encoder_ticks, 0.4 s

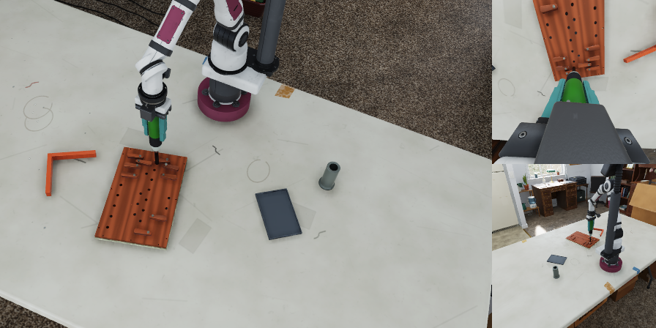R joints 13 14 118 -15 55 -28, 324 -72 163, 1 0 -100, 1 -100 0, 34. Camera 1062 356 1255, -56 -13 -82, -37 92 11
2192,2213,3389,1882,2677,1733,34

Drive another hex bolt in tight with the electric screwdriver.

2190,2211,3379,1878,2692,1730,0
